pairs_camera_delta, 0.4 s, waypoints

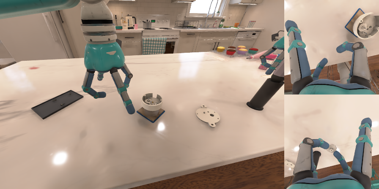R 544 -106 425, 0 82 57, 56 48 -68, 20, tips 0 -18 111, 87 0 116, 0 16 111, -86 0 117. L -79 -3 277, 1 82 58, 79 -36 50, 35, tips 0 24 111, 93 0 111, 0 -24 110, -93 0 111. Base. Head -5 35. Camera 267, 0 -82 -58

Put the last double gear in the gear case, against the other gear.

R: position x=-87 y=-23 z=+0 rotation rx=-0.2 ry=+13.3 rz=+9.3 grip=-15 thumb thumb_x=+0 thumb_y=+4 thumb_z=-2 index index_x=+0 index_y=+0 index_z=+0 middle middle_x=+0 middle_y=-6 middle_z=-3 ring ring_x=+0 ring_y=+0 ring_z=+0 | L: position x=-58 y=+13 z=-20 rotation rx=-0.2 ry=+6.2 rz=+4.2 grip=-3 thumb thumb_x=+0 thumb_y=-1 thumb_z=+1 index index_x=+3 index_y=+0 index_z=-2 middle middle_x=+0 middle_y=+1 middle_z=+1 ring ring_x=-3 ring_y=+0 ring_z=-3 | base forward=+0 left=+0 turn_left=+0.0 | head pan=+0.2 tilt=+0.0
